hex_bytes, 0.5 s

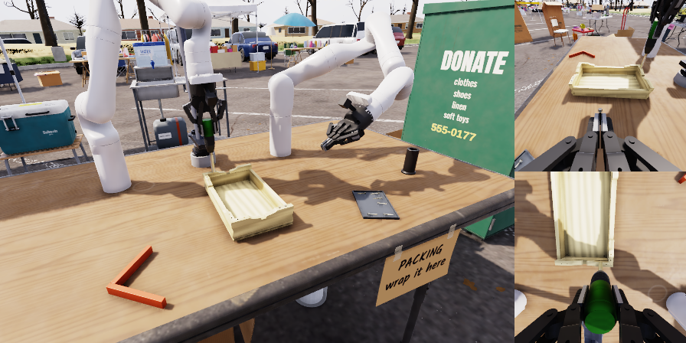R -164 243 847, 2 100 0, -91 2 -42, 33. L 208 299 811, -79 49 -37, -44 -2 90, 2. Camera 460, -2 43 90, 100 4 0

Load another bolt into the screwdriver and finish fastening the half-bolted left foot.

8057FB80A800800800FEA800800800800800800FF9
